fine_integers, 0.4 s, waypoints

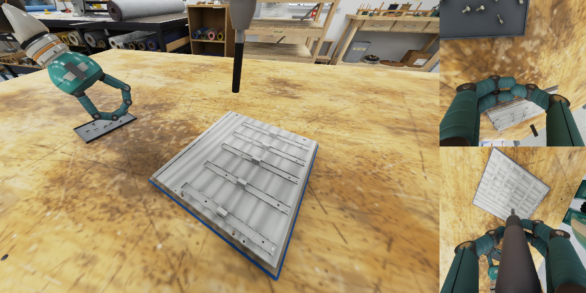R 407 55 313, -2 2 -100, -97 -24 2, 21, tips 0 -19 143, 12 20 146, -12 19 146. L 445 348 64, 19 -42 -89, 87 -35 35, 0, tips 0 5 129, 12 -4 130, -12 -4 130. Base. Head 15 45. Camera 187 21 276, 68 18 -71, 26 -97 0
40717,5545,31294,24754,-19308,-439,2094,0,-1860,14343,1151,1984,14556,-1152,1905,14572,44507,34793,6426,22533,14173,-917,0,0,548,12859,1151,-384,12957,-1152,-400,12981,0,0,0,2632,7862

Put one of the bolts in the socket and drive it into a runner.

40710,5562,31381,24749,-19311,-425,616,0,423,13251,1152,-97,13745,-1151,135,13875,42711,21167,8755,18257,11649,-1685,0,0,408,12765,1152,-310,12889,-1151,-216,12883,0,10,0,2607,7854
